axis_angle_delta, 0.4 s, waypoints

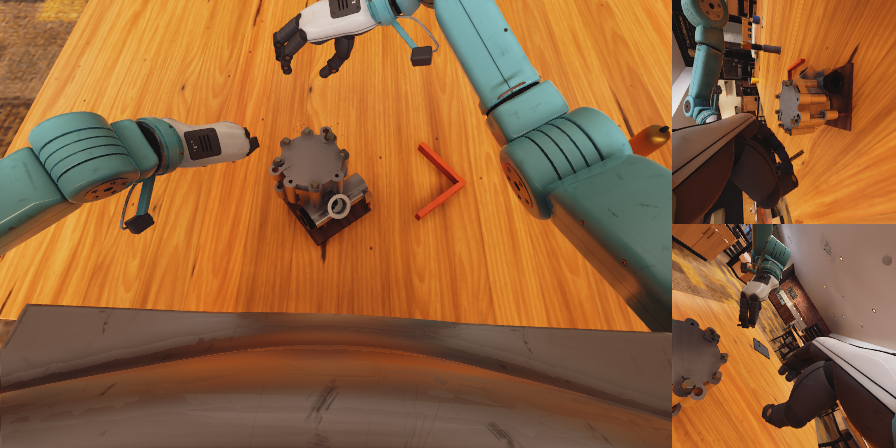R 559 69 221, 14 40 -91, -22 90 37, 48, tips 15 16 124, 21 78 125, 4 79 125. L 437 186 179, 65 19 -74, -27 96 2, 0, tips 18 -37 106, 19 -53 108, 6 -45 65. Base. Head 3 66. Camera 122 3 594, 40 2 -92, 4 -100 0

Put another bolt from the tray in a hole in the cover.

right position: 0.0 0.0 0.0; gripper: 4.8; thumb: 0.0 0.0 0.0; index: 0.0 0.0 0.0; middle: 0.0 0.0 0.0
left position: -0.8 -8.3 0.7; rotation: 0.02 -0.31 -0.95 26.7; thumb: 0.1 -0.3 -0.1; index: 0.0 0.3 -0.2; middle: 0.0 0.0 0.0
